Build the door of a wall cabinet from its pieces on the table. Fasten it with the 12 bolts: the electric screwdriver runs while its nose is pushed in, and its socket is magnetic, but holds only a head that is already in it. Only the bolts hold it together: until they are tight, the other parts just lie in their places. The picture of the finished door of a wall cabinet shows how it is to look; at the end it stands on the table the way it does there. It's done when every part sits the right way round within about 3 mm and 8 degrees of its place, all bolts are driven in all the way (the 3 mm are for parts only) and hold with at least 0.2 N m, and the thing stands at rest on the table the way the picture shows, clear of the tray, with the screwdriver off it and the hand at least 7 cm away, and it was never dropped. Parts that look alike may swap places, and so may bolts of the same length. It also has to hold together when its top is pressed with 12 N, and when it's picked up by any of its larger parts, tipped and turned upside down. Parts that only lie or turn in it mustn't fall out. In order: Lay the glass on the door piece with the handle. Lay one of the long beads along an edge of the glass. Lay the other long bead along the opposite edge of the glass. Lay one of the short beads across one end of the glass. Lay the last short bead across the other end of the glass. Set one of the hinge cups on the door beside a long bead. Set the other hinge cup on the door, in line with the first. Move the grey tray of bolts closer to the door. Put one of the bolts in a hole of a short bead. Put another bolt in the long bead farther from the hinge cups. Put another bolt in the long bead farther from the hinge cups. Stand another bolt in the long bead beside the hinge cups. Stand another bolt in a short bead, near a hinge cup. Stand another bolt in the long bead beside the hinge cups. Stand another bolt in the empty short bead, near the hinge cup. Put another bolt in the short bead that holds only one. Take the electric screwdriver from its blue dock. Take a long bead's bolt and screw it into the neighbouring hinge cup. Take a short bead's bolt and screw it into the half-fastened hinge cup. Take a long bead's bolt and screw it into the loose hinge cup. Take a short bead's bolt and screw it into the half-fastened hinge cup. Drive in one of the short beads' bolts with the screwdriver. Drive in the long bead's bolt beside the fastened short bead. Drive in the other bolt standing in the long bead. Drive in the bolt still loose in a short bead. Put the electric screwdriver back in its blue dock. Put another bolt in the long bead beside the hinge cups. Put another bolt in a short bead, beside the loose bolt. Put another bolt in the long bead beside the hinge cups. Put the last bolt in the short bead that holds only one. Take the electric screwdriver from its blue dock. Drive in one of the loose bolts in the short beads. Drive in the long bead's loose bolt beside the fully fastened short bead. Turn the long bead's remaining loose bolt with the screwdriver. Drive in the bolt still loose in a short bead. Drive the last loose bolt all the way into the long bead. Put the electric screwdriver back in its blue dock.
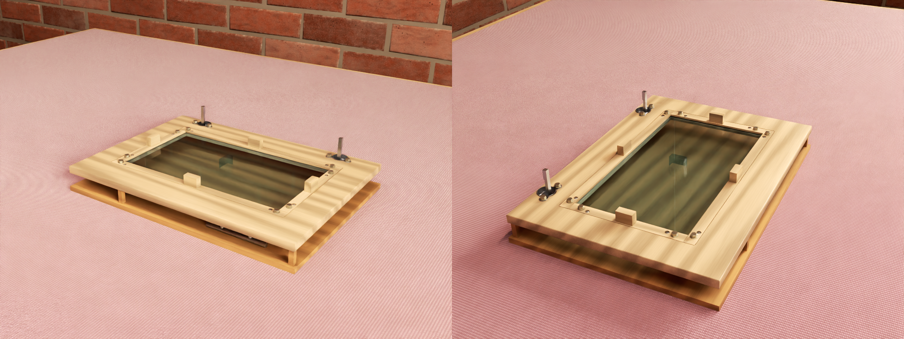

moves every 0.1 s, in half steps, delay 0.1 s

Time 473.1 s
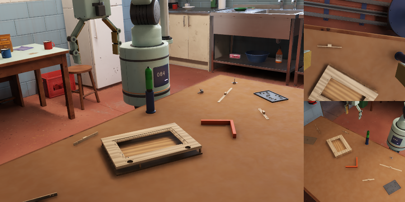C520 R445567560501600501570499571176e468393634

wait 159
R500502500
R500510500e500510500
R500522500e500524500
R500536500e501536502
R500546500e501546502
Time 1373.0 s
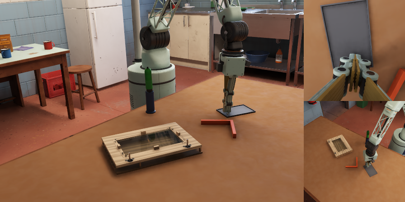C520 R579634581494600499506500400000e554448634

R500500500
hold
hold
hold
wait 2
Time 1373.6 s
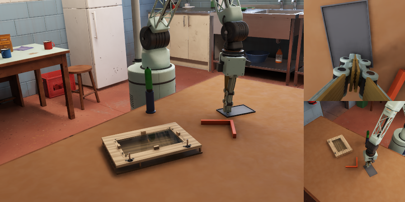C520 R579634581494600499506500400000e554448634

hold
R500498500
R500494500
R496490499500500500514
R487490500500500500510
R482492501
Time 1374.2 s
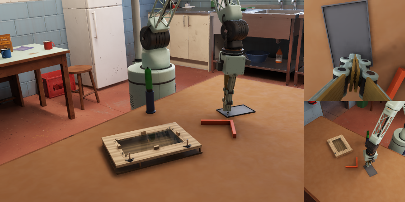C520 R578633581494600499506500400004e554448635

R482494503
R488496501
hold
hold
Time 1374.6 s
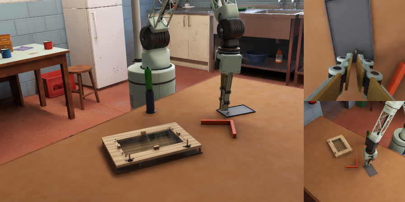C520 R575632581494600499506499400010e551446635

hold
hold
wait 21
R500496500
R500488500501500498500
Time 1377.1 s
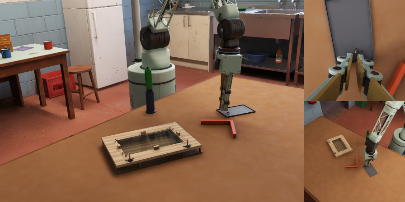C520 R575632581494600499506500400010e551446635

R499472498502498493500
R496452495504498486500
R496438495506496479500
R498432494509494474500
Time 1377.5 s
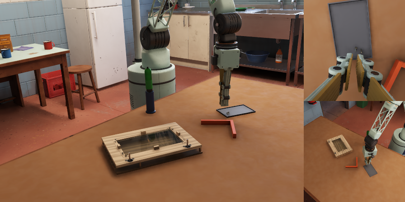C520 R575624581501600501507501400010e546443638

R501432496512494469500
R501434496511494468500
R501444496511494466500
R503454495512494463500
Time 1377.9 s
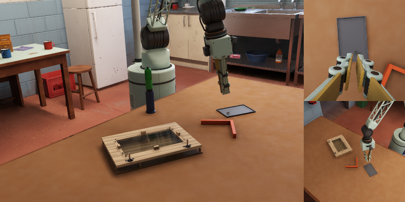C520 R575610580522597507513505401010e533436643

R502466493512494461500
R501474496510492462500
R501484496510494462500
R501496496510494464500
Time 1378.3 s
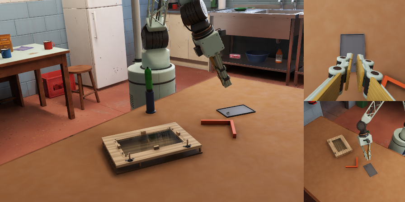C520 R576602579545588515519506402010e523436640

R498504494508494464500
R499512496508496462500
R500524494508496462500
R500536494508496462500
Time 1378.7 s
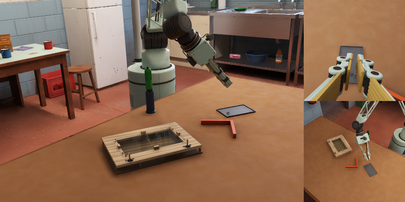C520 R576605577567571522525505403010e513445624

R500546494507496460500
R500558494505496461500
R503566495506498463500
R503570497507498467500
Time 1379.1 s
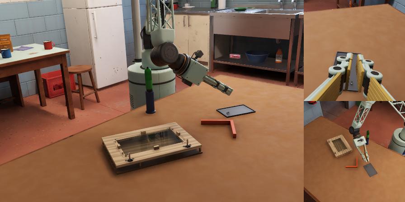C520 R576616576582550526530502404010e506465603

R501572496504498470500
R501570496503500476500
R500562500502500485500
R500542500500502494500
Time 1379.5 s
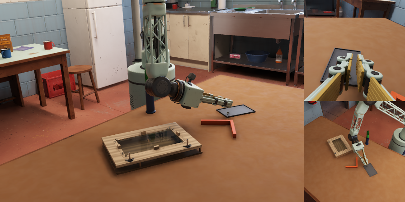C520 R577630575589534529531499405010e502488586

R500522500
R498508501
R500504500
hold
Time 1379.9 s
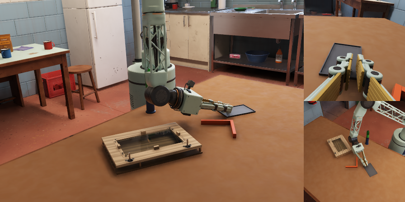C520 R577633575590533528530499405010e501491584

hold
hold
hold
hold
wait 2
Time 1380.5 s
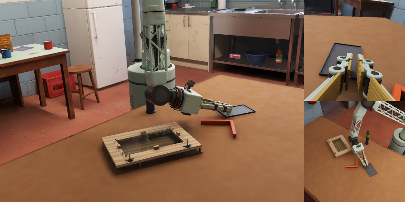C520 R577633575590534528530499405010e501490584

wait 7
R498502501
R496504501
R495506504
R495510504
R497512503
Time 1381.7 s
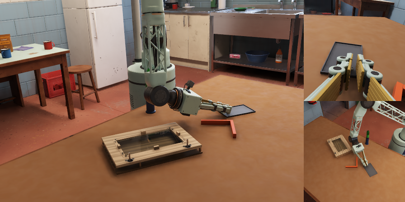C520 R576634576590534528530499405010e501491584

R498510501
R500506500
R500506500
R500504500
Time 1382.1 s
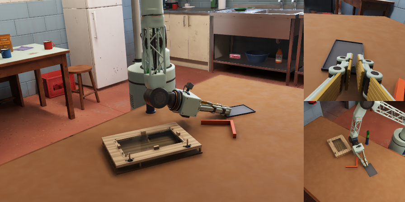C520 R575637576590534528530499405010e500493582

hold
R500502500
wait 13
R499500498
hold
hold
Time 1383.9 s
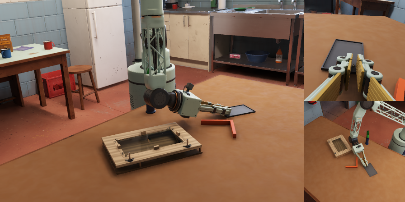C520 R575637576590534528530499405010e500493582

R500500500500500500490
hold
hold
hold
hold
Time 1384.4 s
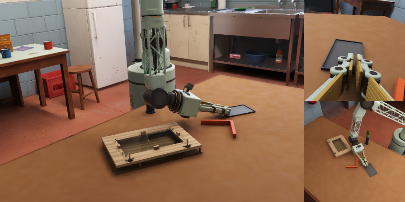C520 R575637575590534528530499405005e500493582

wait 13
R498492501
R497480497498498501500
R492466486493498504500
R484462473488496508500
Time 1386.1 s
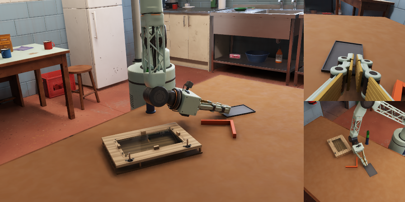C520 R575633574589535528531497405005e500489585

R472466462481492512500
R465474452475490516500
R461476447472488519500
R463478444470488519500
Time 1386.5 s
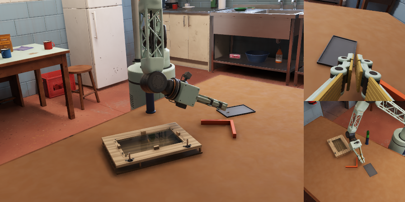C520 R568627566584546527537486408005e499480591

R464478442470488519500
R469480443472488519500
R469482444473488521500
R469486444473488521500
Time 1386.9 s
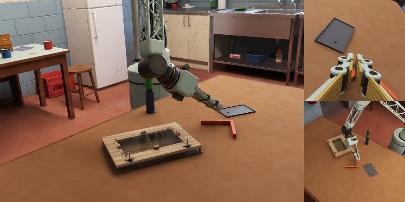C520 R561622554575562524548474416005e499471598

R467486445473486521500
R465486444473484521500
R461486445475482522500
R459490445475482522500
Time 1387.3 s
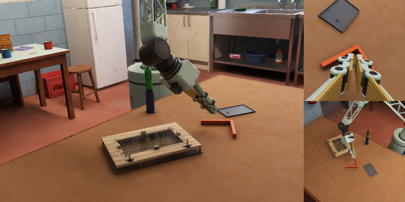C520 R552618541561577518564466431005e501464604

R461492447477482521500
R462490449478482523500
R462492449478482523500
R461494447478480523500
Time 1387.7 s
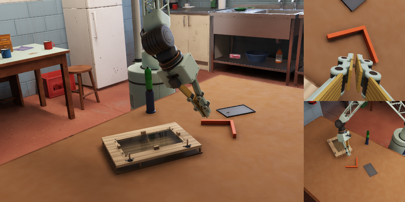C520 R544616529547587513577467446005e504462606

R463496446480480525500
R467500445480480525500
R467502445482478524500
R465504446483478526500
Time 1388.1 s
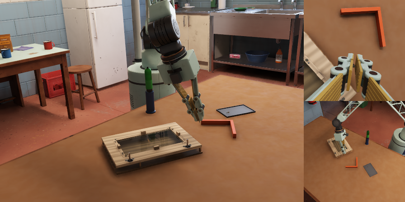C520 R537615519533594508588473461005e506462606

R465506444483478526500
R467508443483478526500
R465508444485478527500
R465506444487478527500
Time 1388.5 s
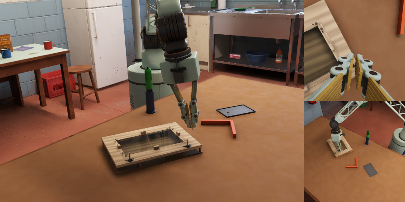C520 R529616507516599502597485479005e510464603

R471510450488480524500
R479516462491484519500
R488518479493492512500
R494516493
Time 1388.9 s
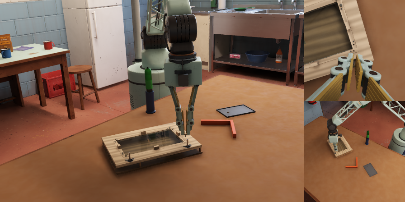C520 R524618498502600498600498492005e513469600

R498510501497498503500
hold
R501500502500500500500
hold
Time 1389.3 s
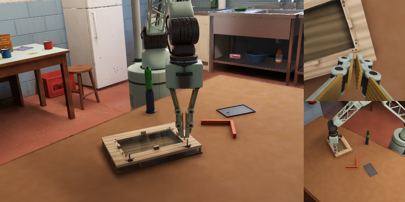C520 R523620497500600496600500493005e514469600

hold
hold
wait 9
R499502504
R500504515
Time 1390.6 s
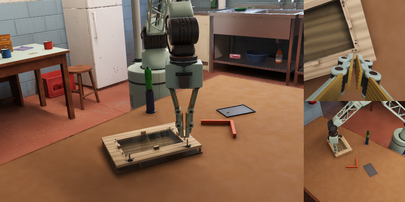C520 R523620497500600496600500493005e514469599

R502506527
R503508532
R503514530
R503520518
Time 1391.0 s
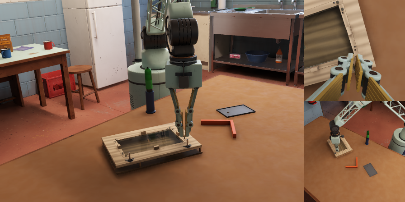C520 R523622503500600495600499493005e514466602

R502524506
R501522502
R500514500
R500510500
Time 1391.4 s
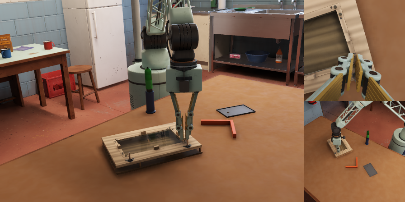C520 R524626505500600496600500493005e515468601

R500508500
R501506502
hold
R500502500
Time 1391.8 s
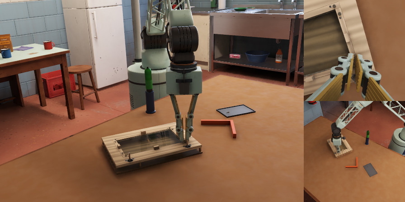C520 R524627505500600496600499493005e515468600

hold
hold
hold
hold
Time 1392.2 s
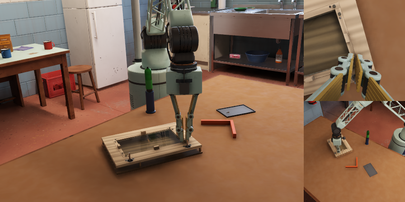C520 R524627505500600496600500493005e515468600

hold
hold
R500504500500500500514
R498504501500500500505
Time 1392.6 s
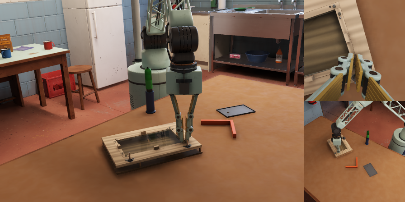C520 R524627505500600496600499493005e515468600

hold
hold
hold
hold
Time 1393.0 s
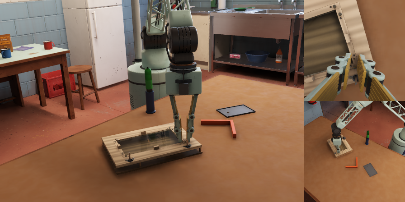C520 R524628505500600496600499493011e514468600

hold
hold
hold
R499496498
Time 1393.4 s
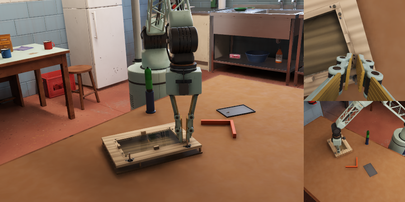C520 R524628505500600496600499493011e515469600

R500490500
R500480500
R502470499
R501468489
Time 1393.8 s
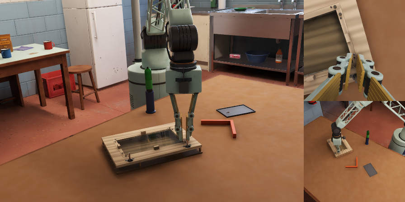C520 R524625505500600496600499493011e514467602

R501470475
R499480467
R499484467
R498490480
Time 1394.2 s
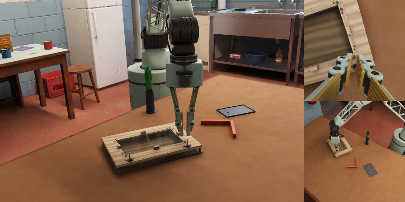C520 R524620501500600496600499493011e514467601

hold
hold
R500502500
hold
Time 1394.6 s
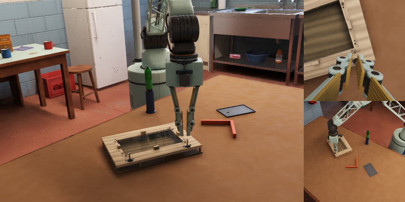C520 R524618498500600496600499493011e514469600

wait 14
R500498500
R501494502
R505488509499496504500
R514484521501488510500
